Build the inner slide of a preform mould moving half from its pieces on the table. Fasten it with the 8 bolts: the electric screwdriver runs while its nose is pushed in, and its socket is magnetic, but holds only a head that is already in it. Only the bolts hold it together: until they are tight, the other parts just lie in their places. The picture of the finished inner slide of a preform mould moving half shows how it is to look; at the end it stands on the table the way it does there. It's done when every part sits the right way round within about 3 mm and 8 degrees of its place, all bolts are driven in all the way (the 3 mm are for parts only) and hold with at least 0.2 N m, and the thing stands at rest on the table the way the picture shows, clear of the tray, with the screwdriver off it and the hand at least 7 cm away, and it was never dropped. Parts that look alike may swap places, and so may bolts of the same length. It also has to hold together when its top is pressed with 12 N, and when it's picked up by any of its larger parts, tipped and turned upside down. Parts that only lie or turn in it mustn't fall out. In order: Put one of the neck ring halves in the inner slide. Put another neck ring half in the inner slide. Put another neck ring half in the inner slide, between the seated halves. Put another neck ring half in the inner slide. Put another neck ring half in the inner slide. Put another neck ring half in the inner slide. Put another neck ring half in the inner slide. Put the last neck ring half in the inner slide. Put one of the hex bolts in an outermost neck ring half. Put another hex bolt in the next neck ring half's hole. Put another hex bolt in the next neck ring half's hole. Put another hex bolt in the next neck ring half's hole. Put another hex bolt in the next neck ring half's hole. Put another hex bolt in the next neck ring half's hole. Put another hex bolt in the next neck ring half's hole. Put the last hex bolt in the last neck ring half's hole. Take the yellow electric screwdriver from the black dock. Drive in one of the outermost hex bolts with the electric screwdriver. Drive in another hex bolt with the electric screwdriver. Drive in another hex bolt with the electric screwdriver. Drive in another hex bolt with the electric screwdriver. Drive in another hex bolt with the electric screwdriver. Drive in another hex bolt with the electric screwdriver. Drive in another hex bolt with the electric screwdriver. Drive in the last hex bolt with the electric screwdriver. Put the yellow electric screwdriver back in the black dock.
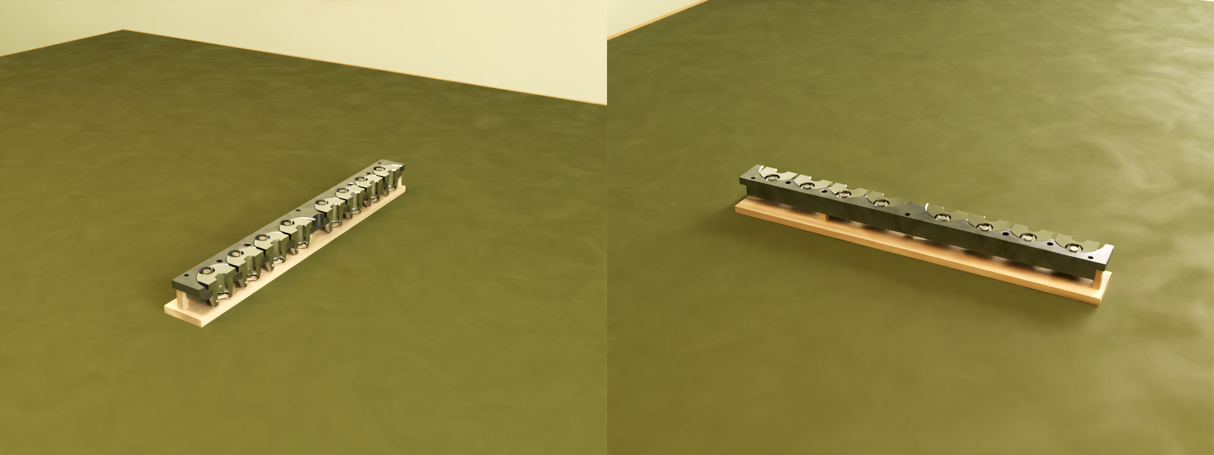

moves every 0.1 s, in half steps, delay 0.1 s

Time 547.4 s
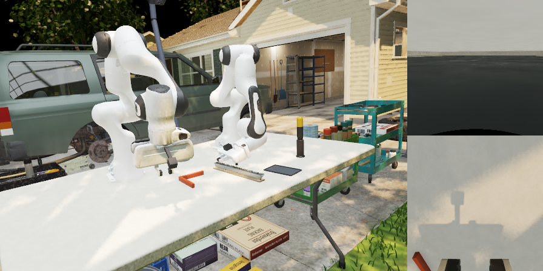C511 R464573481495599513408500461024e420454560 L514599602412529462539499408006e554467647

L500504500
L500504500
L498504501
hold
L498506501
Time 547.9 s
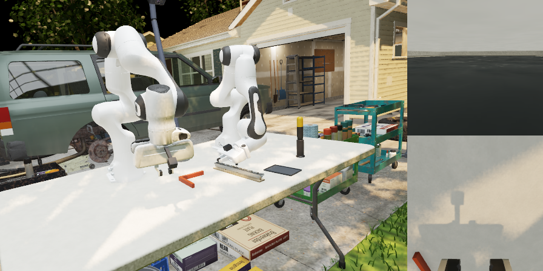C511 R464573481495599512408500461024e420454560 L514599602412529462539499408006e555468647

hold
hold
hold
hold
hold
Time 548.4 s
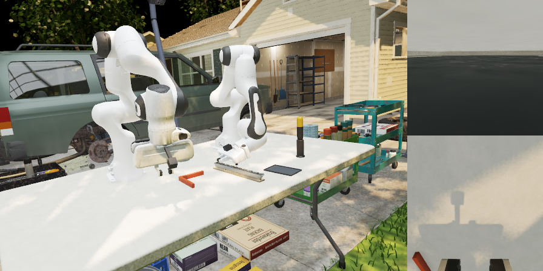C511 R464573481495599513408500461024e420454560 L514599602412529462539499408006e555468647

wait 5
L500502503
L500500503
L500498503
hold
hold
L500502500
L500504500
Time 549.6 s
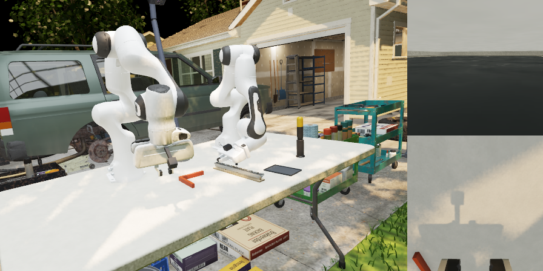C511 R464573481495599513408500461024e420454560 L514599602412529462539500408006e554468647

L500506500
hold
hold
hold
hold
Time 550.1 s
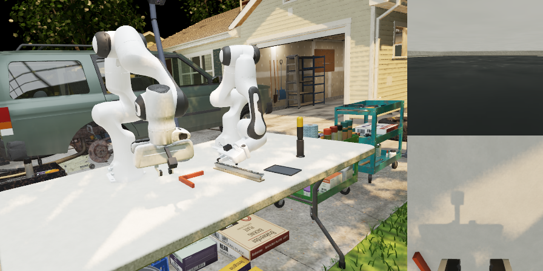C511 R464573481495599513408500461024e420454560 L514599602412529462539499408006e555468647

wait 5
L500504500
L500500500
L500498500
hold
hold
L500502500
L500504500
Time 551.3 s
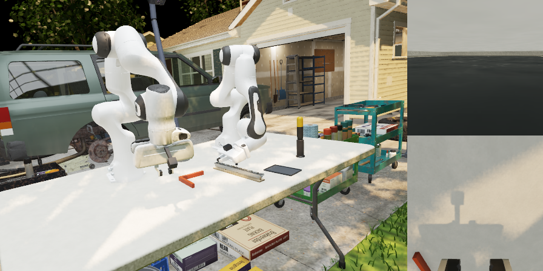C511 R464573481495599513408500461024e420454560 L514599602412529462539500408006e554468647

L500504500
L500506500
hold
hold
hold
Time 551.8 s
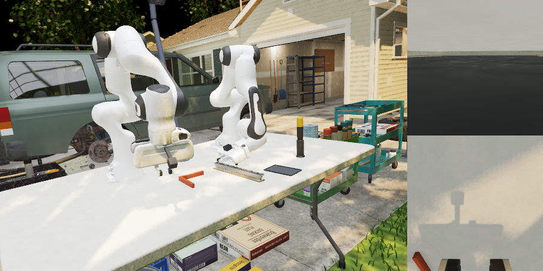C511 R464573481495599512408500461024e420454560 L514599602412529462539499408006e555468647

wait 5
L500504500
L500500500
L500498500
hold
hold
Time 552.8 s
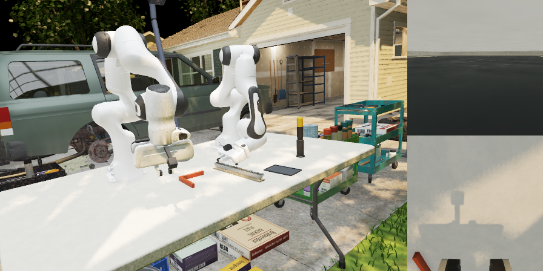C511 R464573481495599513408500461024e420454560 L514599602412529462539500408006e555468647

L500502500
hold
L498502501
hold
L501502502
hold
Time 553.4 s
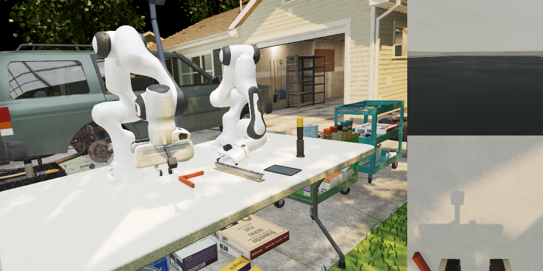C511 R464573481495599513408500461024e420454560 L514599602412529462539499408006e555468647

L503502500
L502502499
hold
L500502497
L500502497
L499502498
hold
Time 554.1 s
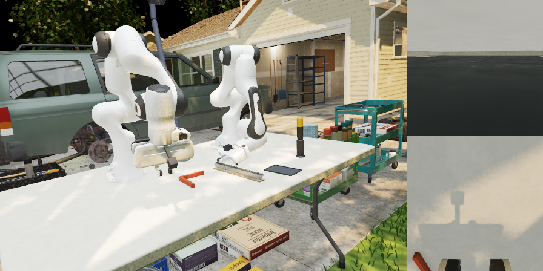C511 R464573481495599513408500461024e420454560 L514599602412529462539500408006e555468647

L497502500
hold
hold
L498504501
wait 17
L498492501
L500478500502502499500
L509458496501506494500
L523446494499510488500
L540448487498518477500
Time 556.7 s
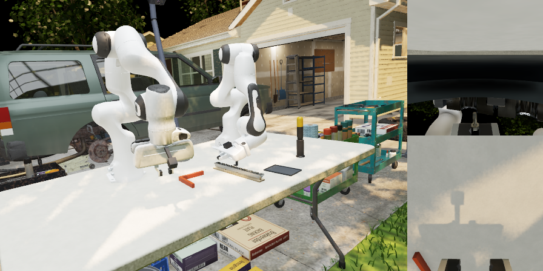C511 R464573481495599513408500461024e420454560 L515595602412531464538499407006e554464651

L556458483497528465500
L573470475496534456500
L584478470495536452500
L591488466494536453500
L595494465493536451500
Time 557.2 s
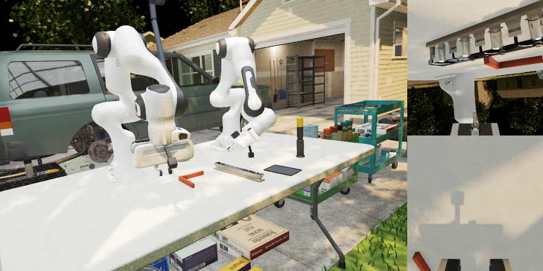C511 R464573481495599513408500461024e420454560 L530585597419556484512489401006e551455664

L598500465491534452500
L600502464490534451500
L602510465488536452500
L601514466488536452500
L597518468488536452500
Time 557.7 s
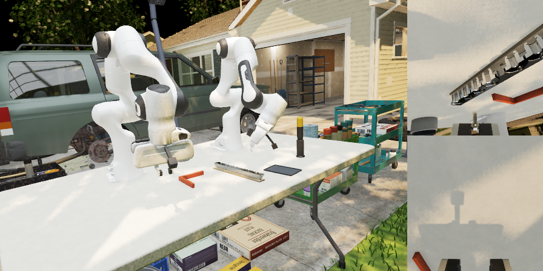C511 R464573481495599512408500461024e420454560 L555585588447585500474483405006e552455664

L590522468487536453500
L583528471485536454500
L576532476485534454500
L564534477486532459500e486522466
L552538480487528465500
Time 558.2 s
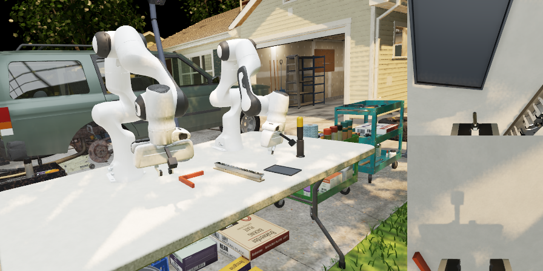C511 R464573481495599512408500461024e420454560 L578591580485599500440491421006e552459657

L540544487490520472500
L529550492493514480500
L517546496495508489500
L507534500
L503520500
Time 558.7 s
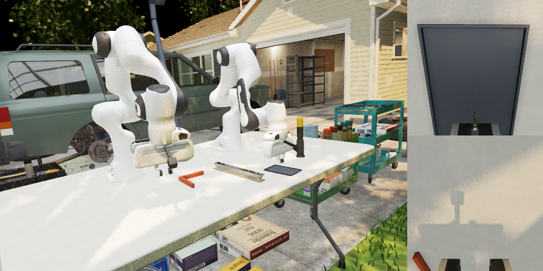C511 R464573481495599512408500461024e420454560 L587602577505600494426499433006e551466648

hold
hold
hold
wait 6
L500502500
L500506500
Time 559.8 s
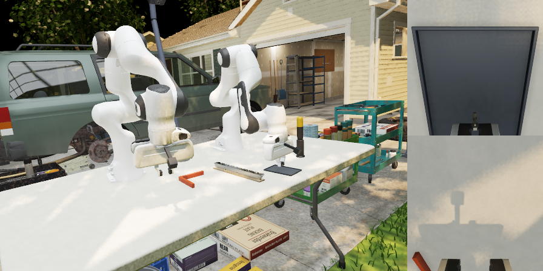C511 R464573481495599513408500461024e420454560 L588604577505600493426499433006e551468646

L500514500
L500520500
L498518501
L500512500
L500508500
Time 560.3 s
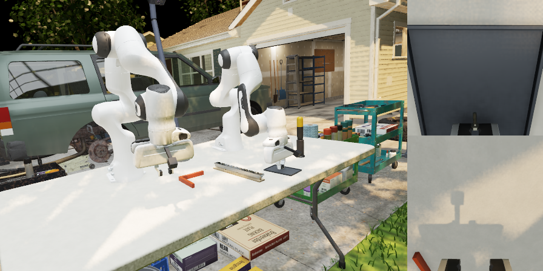C511 R464573481495599512408500461024e420454560 L588608577505600493426499433006e552470644

L500506500
hold
L500502500500500500505
hold
hold
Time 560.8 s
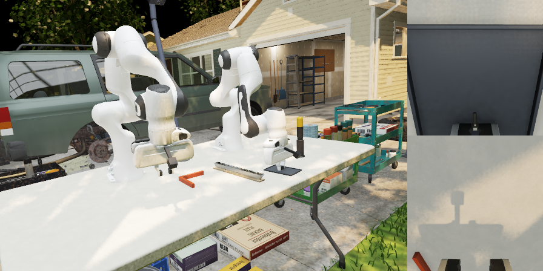C511 R464573481495599513408500461024e420454560 L588609577505600493426499433006e552471644

hold
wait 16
L500496500
L500484500
L502470499
L500458497
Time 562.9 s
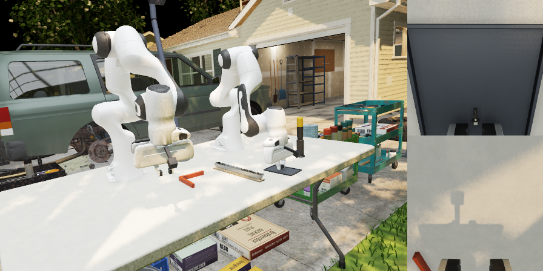C511 R464573481495599513408500461024e420454560 L588607577505600493426499433011e552470644

L498462501
L498484501
L500508503
hold
hold
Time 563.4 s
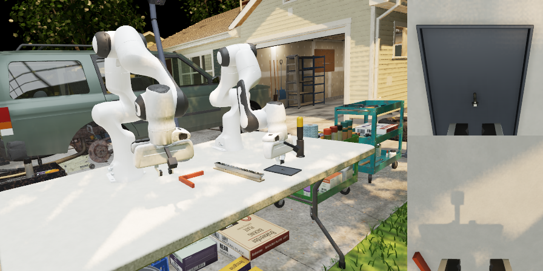C511 R464573481495599513408500461024e420454560 L588602577505600493426499433011e551467648

hold
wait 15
L500504500500498500500
L500508500500494500500
L500514500500490500500
L499516498500488500500
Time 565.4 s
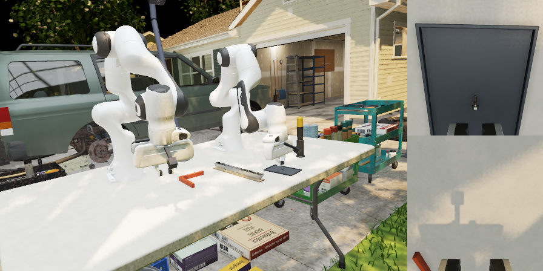C511 R464573481495599513408500461024e420454560 L588603577505600493428499431011e551467647

L500520500500492500500
L500518500500496500500
L500514500
L499510498
L500508500
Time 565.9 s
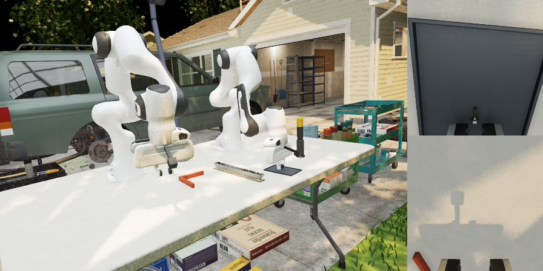C511 R464573481495599512408500461024e420454560 L587608577506600494432499427011e551470644

L502506499
L500504500
L500502500
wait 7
L500500500500500500497
hold
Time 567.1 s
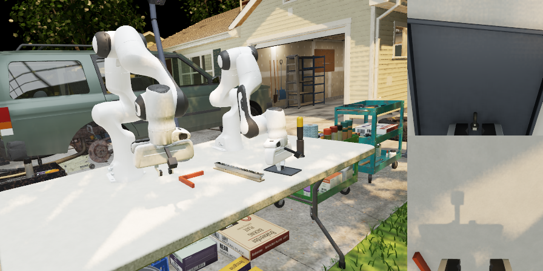C511 R464573481495599513408500461024e420454560 L588609577506600494432499427011e551471643

hold
L500500500500500500497
hold
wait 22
L500494500
L500480500
